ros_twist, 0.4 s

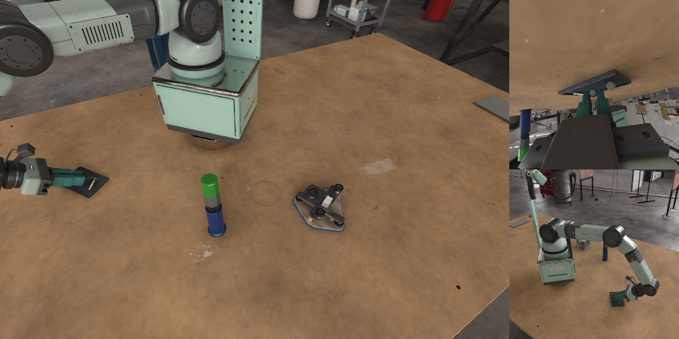R 336 -277 28, -62 46 -63, -60 -80 0, 13. Camera 656 318 605, -65 -16 -75, -27 96 3

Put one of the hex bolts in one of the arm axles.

twist: {linear: {x: 0.083, y: 0.075, z: 0.068}, angular: {x: -0.14, y: -0.22, z: 0.17}}
gripper: {position: 0.000}
